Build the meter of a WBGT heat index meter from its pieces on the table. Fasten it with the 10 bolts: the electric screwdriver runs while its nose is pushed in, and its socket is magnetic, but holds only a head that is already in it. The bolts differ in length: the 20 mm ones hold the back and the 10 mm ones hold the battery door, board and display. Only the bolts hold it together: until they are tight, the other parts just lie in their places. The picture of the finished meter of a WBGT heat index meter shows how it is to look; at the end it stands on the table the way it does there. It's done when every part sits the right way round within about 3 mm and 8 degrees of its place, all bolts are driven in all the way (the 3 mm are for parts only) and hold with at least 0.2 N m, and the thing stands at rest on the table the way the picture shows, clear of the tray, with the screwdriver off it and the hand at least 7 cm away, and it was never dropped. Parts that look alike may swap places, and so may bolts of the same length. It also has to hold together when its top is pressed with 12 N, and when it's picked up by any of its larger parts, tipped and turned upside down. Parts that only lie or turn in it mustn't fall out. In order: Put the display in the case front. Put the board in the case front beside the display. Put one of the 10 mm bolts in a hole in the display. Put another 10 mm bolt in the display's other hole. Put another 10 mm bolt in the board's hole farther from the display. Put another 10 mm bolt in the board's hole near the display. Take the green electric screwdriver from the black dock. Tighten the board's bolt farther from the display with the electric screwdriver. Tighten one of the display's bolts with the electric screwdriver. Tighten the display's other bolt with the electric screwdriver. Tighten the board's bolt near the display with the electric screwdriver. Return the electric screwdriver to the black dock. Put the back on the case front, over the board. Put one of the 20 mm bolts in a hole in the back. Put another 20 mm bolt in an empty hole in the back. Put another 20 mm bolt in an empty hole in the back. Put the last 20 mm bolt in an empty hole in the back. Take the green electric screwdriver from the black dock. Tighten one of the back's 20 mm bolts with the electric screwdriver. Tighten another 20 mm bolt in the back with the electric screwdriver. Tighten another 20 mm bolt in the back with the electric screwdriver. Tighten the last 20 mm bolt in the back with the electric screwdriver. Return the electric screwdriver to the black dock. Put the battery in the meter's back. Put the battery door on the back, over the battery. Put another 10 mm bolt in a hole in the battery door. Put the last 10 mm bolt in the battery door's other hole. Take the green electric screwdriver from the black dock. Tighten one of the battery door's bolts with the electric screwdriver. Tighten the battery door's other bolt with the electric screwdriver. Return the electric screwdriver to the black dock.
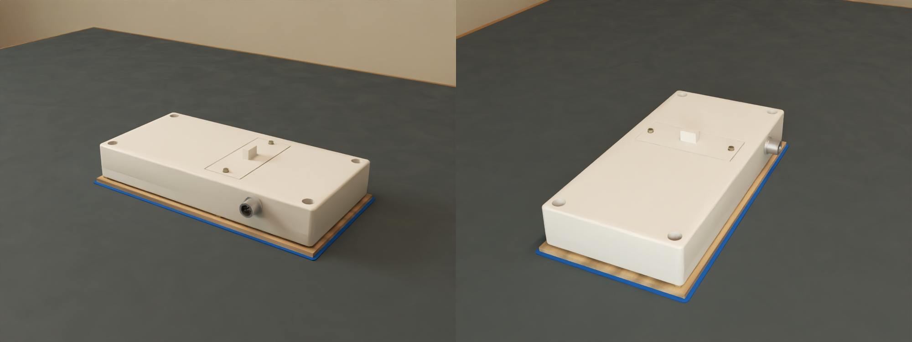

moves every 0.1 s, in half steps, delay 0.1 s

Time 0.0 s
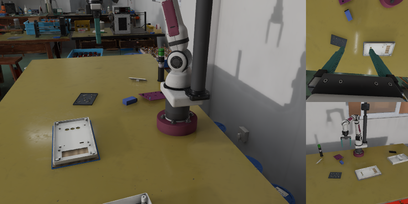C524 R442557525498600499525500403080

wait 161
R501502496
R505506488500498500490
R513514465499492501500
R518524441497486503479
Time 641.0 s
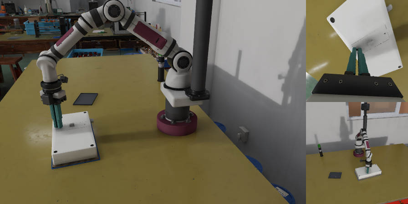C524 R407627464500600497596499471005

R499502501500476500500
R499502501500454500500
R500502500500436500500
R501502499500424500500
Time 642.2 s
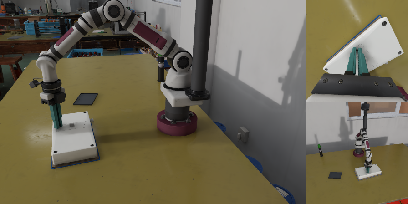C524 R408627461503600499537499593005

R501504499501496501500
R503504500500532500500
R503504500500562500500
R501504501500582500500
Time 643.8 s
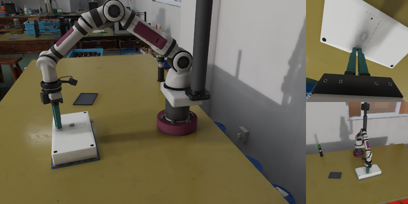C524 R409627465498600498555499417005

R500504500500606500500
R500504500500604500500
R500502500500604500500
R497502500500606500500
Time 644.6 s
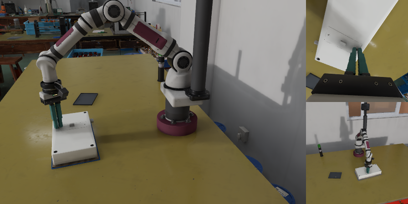C524 R411627464498600502422499437005

R500502500500604500500
R500502500500604500500
R500504500500604500500
R500504500500602500500
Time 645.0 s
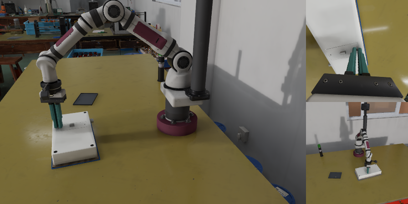C524 R412627462500600503400500506005

R500502500501602501500
R500502500501604501500
R500502500500604500500
R500502500500598500500
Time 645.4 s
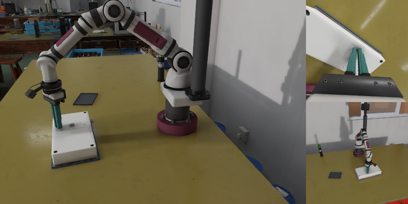C524 R411627461501600503430499571005

R500502500500580500500
R500502500500556500500
R500502500500530500500
hold
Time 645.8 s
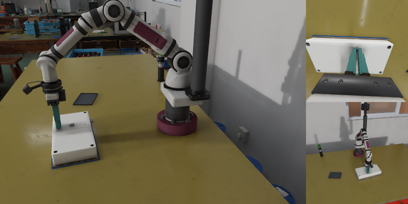C524 R410627460502600501473500596005

hold
hold
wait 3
R500502500500500500507
hold
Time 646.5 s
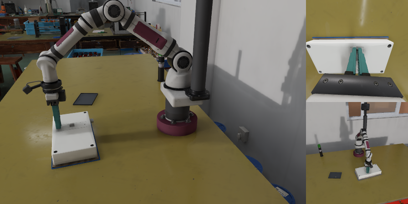C524 R410627460502600501475499597005

hold
hold
R500496500
R500480500
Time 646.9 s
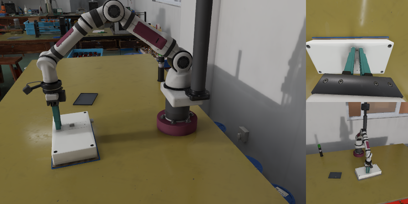C524 R410627460502600501475499597012

R500462500
R500454500
R500458500
R500474500
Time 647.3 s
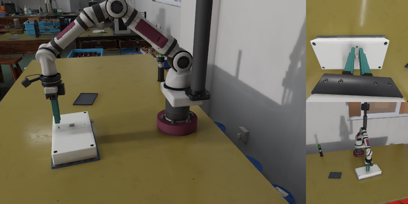C524 R410620460502600501475499597012

hold
hold
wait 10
R500498503500498500503
R501498511500494500500
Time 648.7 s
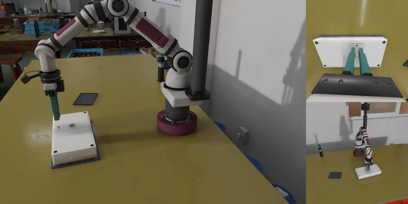C524 R410618460502600501475499597012

R499500531500486500497
R497498560500472500500
R497498587500458500497
R494500605500448500500
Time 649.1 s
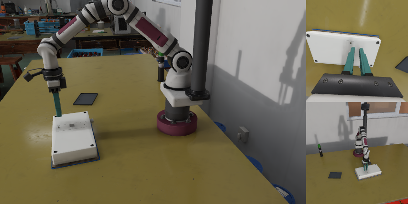C524 R410617469502600501461500592009

R491506614500444500497
R490508615501442501497
R490510615501442501497
R487510615501444501500
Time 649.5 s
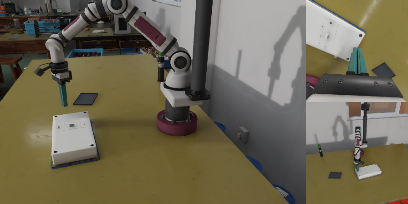C524 R409618493501600502428500570005

R487514615503444500497
R488518614503444500500
R491522611501444501500
R492530612501444501500
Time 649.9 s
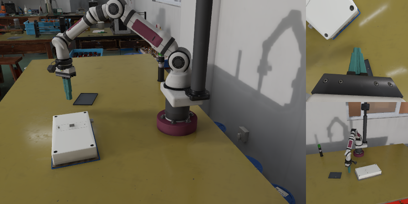C524 R407621517500600502407500536001

R494536611501446501497
R494538614501446501500
R492538612501448501500
R491538602503450503500
